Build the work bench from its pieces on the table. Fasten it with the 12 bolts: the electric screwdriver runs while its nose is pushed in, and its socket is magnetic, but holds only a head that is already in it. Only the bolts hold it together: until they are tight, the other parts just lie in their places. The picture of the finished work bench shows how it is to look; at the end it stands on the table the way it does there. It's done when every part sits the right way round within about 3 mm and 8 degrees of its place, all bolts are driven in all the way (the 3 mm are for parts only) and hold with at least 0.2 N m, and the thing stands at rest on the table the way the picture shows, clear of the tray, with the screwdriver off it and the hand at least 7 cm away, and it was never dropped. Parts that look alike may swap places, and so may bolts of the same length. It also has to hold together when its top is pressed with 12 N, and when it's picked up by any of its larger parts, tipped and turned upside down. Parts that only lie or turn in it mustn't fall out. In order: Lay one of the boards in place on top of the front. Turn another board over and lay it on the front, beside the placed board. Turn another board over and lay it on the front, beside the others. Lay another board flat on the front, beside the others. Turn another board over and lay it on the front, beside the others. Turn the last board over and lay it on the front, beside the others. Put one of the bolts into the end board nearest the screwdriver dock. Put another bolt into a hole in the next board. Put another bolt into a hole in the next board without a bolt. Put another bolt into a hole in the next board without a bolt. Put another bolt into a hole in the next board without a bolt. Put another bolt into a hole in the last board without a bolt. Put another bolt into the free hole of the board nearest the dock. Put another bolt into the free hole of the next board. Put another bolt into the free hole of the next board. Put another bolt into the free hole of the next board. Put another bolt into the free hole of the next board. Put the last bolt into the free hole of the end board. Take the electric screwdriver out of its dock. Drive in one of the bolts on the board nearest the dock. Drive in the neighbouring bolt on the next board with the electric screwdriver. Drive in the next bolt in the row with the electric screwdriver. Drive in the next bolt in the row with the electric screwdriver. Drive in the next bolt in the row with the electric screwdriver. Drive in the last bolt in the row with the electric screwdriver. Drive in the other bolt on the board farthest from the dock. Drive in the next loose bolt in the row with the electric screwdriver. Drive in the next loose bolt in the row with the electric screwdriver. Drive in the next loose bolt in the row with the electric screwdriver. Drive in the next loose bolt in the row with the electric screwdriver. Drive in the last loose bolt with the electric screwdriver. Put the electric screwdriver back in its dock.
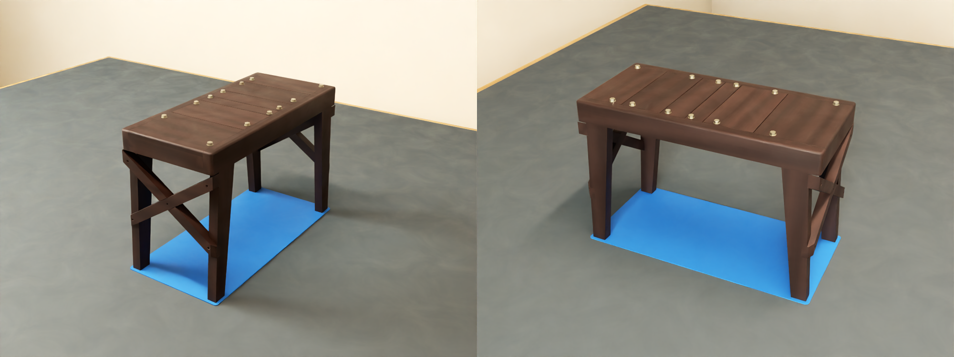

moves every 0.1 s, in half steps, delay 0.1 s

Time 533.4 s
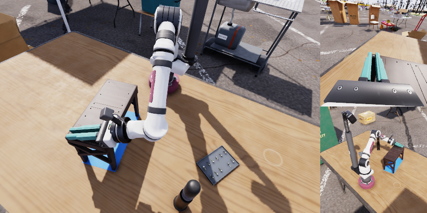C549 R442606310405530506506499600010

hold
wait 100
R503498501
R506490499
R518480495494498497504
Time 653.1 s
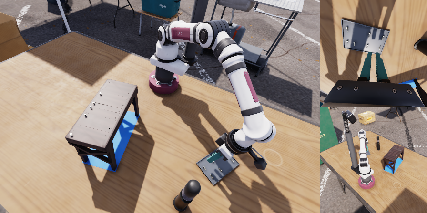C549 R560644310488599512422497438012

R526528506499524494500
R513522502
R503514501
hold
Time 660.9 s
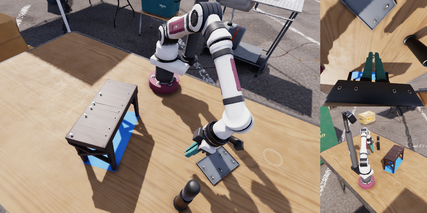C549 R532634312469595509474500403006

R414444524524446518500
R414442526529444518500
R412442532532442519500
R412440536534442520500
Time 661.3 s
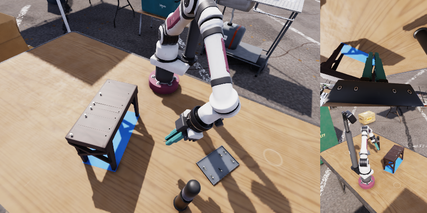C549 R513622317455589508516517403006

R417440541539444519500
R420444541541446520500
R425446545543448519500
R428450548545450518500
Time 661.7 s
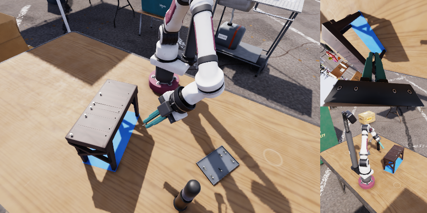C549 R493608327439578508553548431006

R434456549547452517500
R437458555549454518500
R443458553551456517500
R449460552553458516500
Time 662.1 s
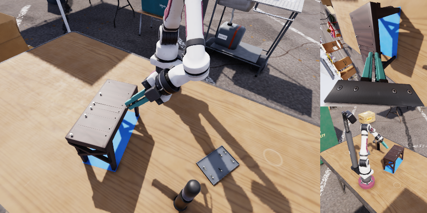C549 R479598338427568508564572474006

R454464552556460517500
R456470553556462517500
R459478553556464514500
R463482551560466512500
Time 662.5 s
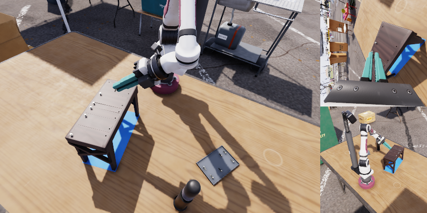C549 R470592348419558509558579519006

R466488549560468512500
R470494545557470511500
R475502542558474508500
R480508541562474508500
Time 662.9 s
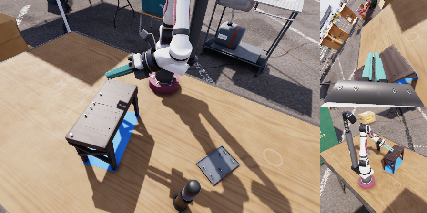C549 R461589360411545510539562568006

R483516539564476507500
R488524535563478505500
R488530528560480505500
R492534523552484502500
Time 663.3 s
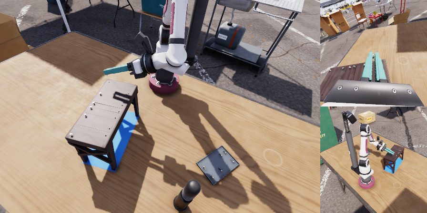C549 R458593367408536513524528593006

R496534516538490501500
R498532508521494500500
R499526503
R500518500502500499500
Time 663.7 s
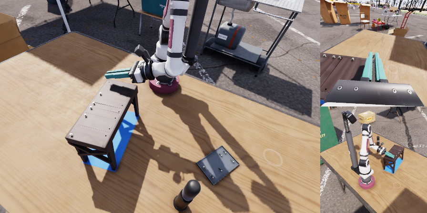C549 R457601371406531514515500599006

R502510499
R502504499
R500502500
hold
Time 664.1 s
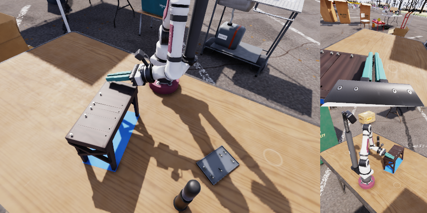C549 R457603371406531514515499599006

hold
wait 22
R502502499498500501500
R503506498
R502506499
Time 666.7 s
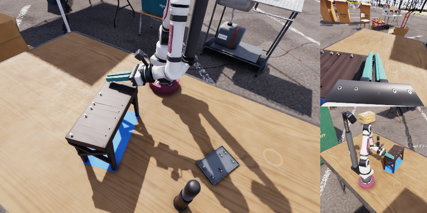C549 R457603371406531514515500599006

R500504500
R498504501
R497504499
R497504499
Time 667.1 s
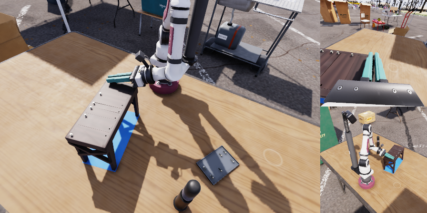C549 R457604371406531514515500599006

R498504501
R500506500
R500504500
hold
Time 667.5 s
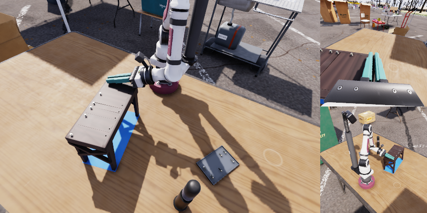C549 R457605371406531514515500599006

hold
hold
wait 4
R500502500
R500504500
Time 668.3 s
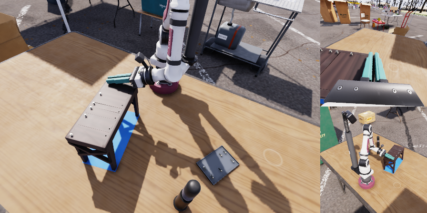C549 R457605371406531514515500599006

R500504500
R500504500498500501504
hold
hold
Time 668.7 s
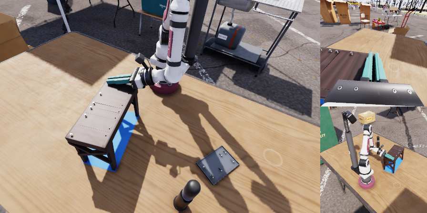C549 R457606371406530514515501599007

hold
hold
hold
hold
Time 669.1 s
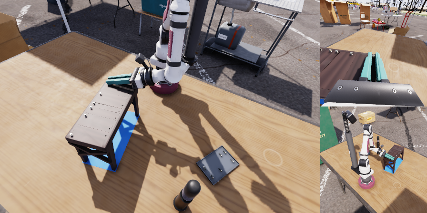C549 R457606371406530514515501599010

hold
hold
hold
hold
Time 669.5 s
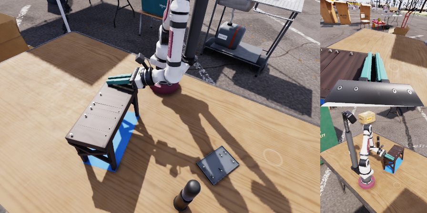C549 R457606371406530514515501599010

hold
hold
hold
hold
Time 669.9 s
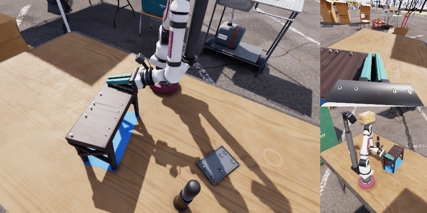C549 R457606371406530514515501599010

hold
hold
hold
hold
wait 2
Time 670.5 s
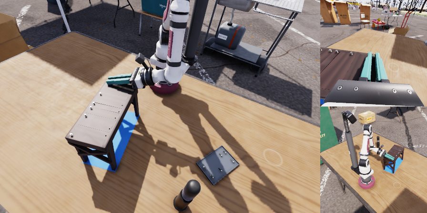C549 R457606371406530514515501599010

hold
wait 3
R502498499
R505492497499502498505
R509480492490504499500
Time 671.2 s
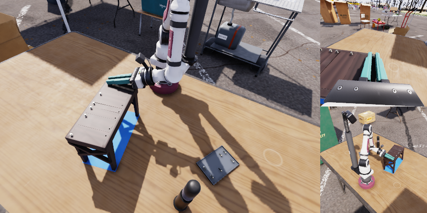C549 R458605370406531514515501599010

R512468489477506500500
R513462483462512499497
R512462477448516498500
R513468470440520495500
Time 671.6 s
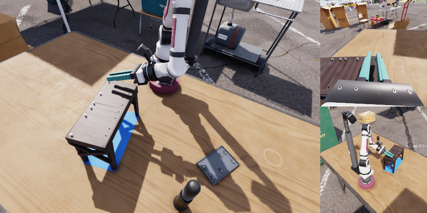C549 R460599367407535514522522595014

R517474465437522495500
R519482464440524495500
R519490461441526494500
R525496458443528493500
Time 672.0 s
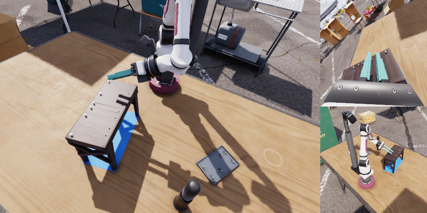C549 R464594360411544511539560570012

R530500455442528492500
R535504452441530490500
R540508449443532489500
R545516449445534488500
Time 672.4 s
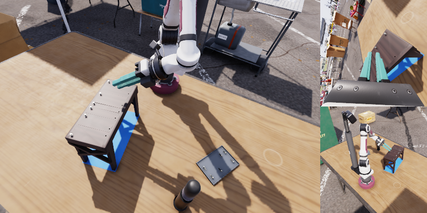C549 R472594348418556509557580521012

R548524447445536488500
R550530451448538486500
R552530454450538485500
R557532456453538486500
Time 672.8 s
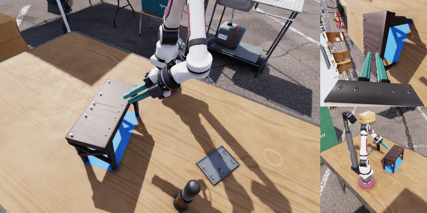C549 R482599339425565508563575477012

R564536454453542483500
R570540453452546481500
R577542454455546482500
R581546460460546482500
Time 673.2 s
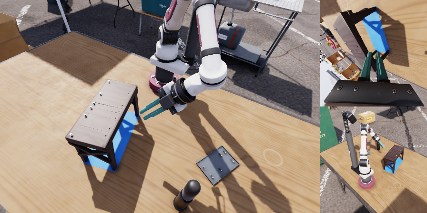C549 R496607329435576506554552434012

R582548467461546481500
R585548472463548480500
R591548473467552479500
R596550475470554480500
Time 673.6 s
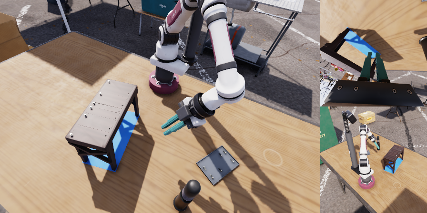C549 R515617321448585505529524407012

R597554477472554479500
R597554481475556480500
R599554484477556481500
R596552491482554480500
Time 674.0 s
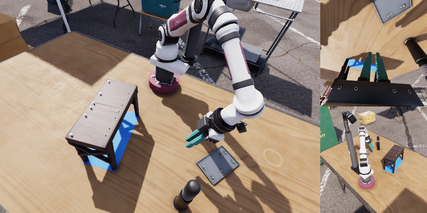C549 R539629316464593507483501401012

R592550496485554481500
R593548502487556482500
R596548507488558484500
R594546511491558484500
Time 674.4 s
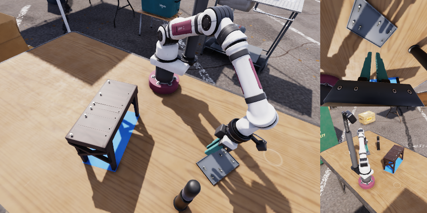C549 R560639316479597510443496418012

R588540512496558484500
R565534509498546488500
R538532506498530492500
R518526503499514494500
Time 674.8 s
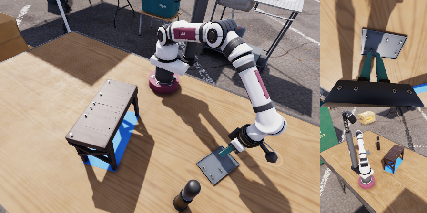C549 R573646317490599512420499441012

R505520501
R500510500
hold
hold
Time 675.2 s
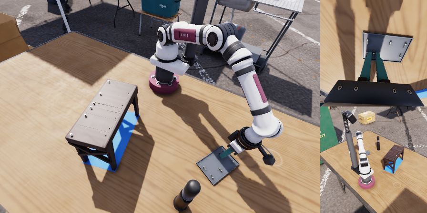C549 R575650318492599512417501444012

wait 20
R500502500
R500506500500502500500
R500510500
R497512499
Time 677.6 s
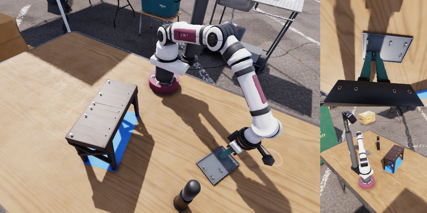C549 R575651318493599513417501444012

R497512499
R500512500
R500510500
R500508500
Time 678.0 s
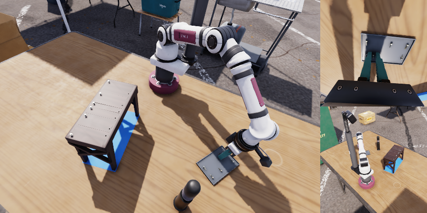C549 R574653318493599512417501444012

hold
R500502500
R500502500500500500496
hold
R500502500500500500496
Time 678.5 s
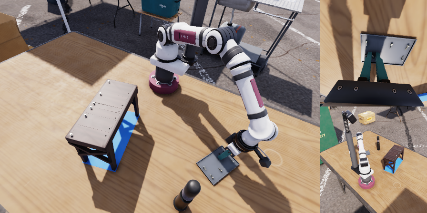C549 R574654318493599512417501444012

R501502502500500500497
R500502500500500500497
hold
hold
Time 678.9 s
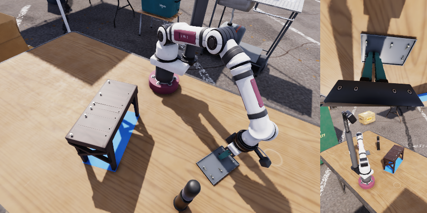C549 R574654318493599512417501444006

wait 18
R500500500
R498494501500498500500
R495486499498492501500
R489478493499480503500
R480474489500466504500
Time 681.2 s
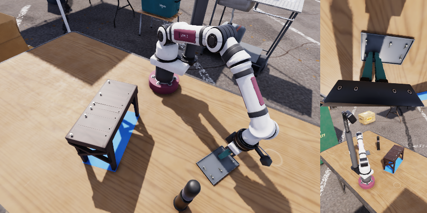C549 R573651317491599511421500438006

R467474482501450509500
R458472478502440511500
R452468477504434511500
R448466477505434513500
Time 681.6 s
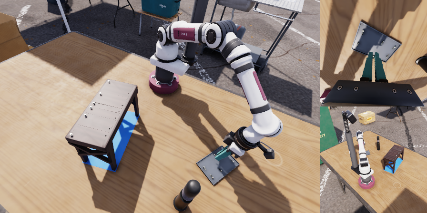C549 R564645313480598506455497411006

R448468477506438515500
R446468478509440516500
R442464480512438516500
R438460480514436520500
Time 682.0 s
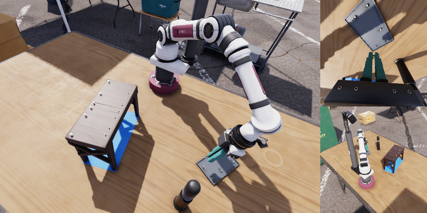C549 R554638309470595501495499400006

R434460482516438521500
R435460484519440521500
R438462485520442523500
R439464486522444522500
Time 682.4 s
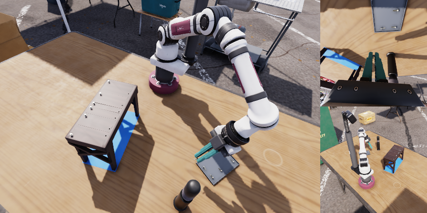C549 R540629305457590495541514410006

R437464487526446525500
R436462488528446525500
R433460492531446526500
R433462495534446527500
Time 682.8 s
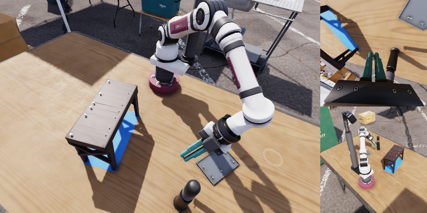C549 R524620302444582491571543444006

R435464498534450527500
R436466502536456526500
R436466502539456528500
R435464503542456529500
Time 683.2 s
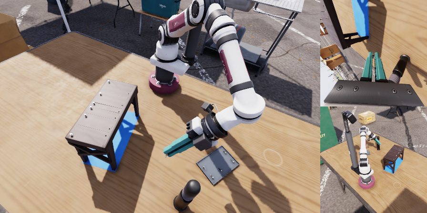C549 R512613302434574490574564480006

R436464505545458527500
R436466505548460528500
R438470505545464527500
R443472505547466526500
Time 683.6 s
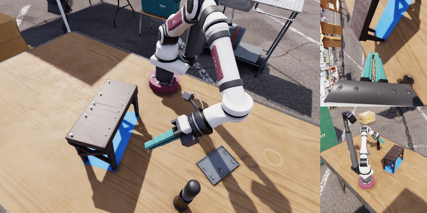C549 R498606303423563490559576528006

R442472508552468526500
R441472510553468525500
R442476512555470524500
R445482513556472525500
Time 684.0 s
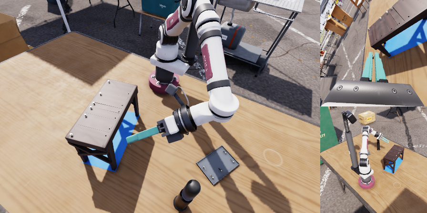C549 R485600304415552492534565568006

R448486514555476524500
R452490516556478521500
R454494517558480520500
R458500515558480520500
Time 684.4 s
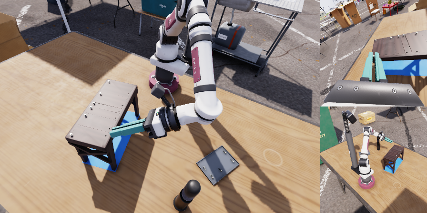C549 R474597308408540496510533594006

R466510513548484516500
R477518508536490511500
R490522506520494507500
R498520504508498502500
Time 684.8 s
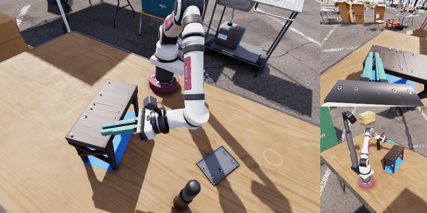C549 R467600310405531497497500600006

R499516503
R501510502
R500504500
hold
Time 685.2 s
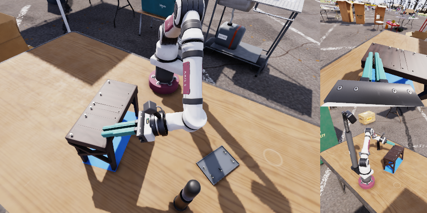C549 R467602310405531498497499600006

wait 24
R501502502
R503504501503498501500
R503504501
R501506502
